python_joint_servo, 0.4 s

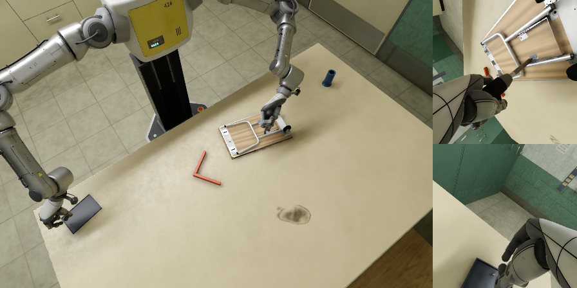R joints 34 91 -76 85 -134 49 -62, 431 -727 815, 9 -4 -100, 17 -98 5, 0, tips 18 40 122, 19 62 124, 7 47 80, -11 43 71. L joints 26 60 -42 113 93 -35 -140, 623 201 905, 82 -47 -31, 57 68 46, 0, tips 25 -81 121, 25 -86 104, 5 -59 91, -12 -47 83. Torso joints 774. Base. Camera 1005 -299 1894, -42 23 -88, 56 83 -5
right.servo_j([0.600, 1.594, -1.325, 1.476, -2.346, 0.848, -1.087])
right.gripper.move(0.000)
right.move_thumb(0.018, 0.040, 0.122)
right.move_index(0.019, 0.062, 0.124)
right.move_middle(0.007, 0.047, 0.080)
right.move_ring(-0.011, 0.043, 0.071)
left.servo_j([0.454, 1.051, -0.727, 1.973, 1.615, -0.617, -2.438])
left.gripper.move(0.000)
left.move_thumb(0.025, -0.081, 0.121)
left.move_index(0.025, -0.086, 0.104)
left.move_middle(0.005, -0.059, 0.091)
left.move_ring(-0.012, -0.047, 0.083)
torso.move(0.774)
base.move(0.000, 0.000, 0.000)

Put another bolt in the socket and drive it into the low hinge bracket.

right.servo_j([0.601, 1.593, -1.325, 1.474, -2.346, 0.849, -1.088])
right.move_index(0.019, 0.061, 0.123)
right.move_ring(-0.011, 0.044, 0.071)
left.servo_j([0.446, 1.042, -0.728, 1.962, 1.612, -0.609, -2.460])
left.move_thumb(0.028, -0.096, 0.110)
left.move_index(0.024, -0.079, 0.103)
left.move_middle(0.005, -0.058, 0.087)
left.move_ring(-0.012, -0.048, 0.080)
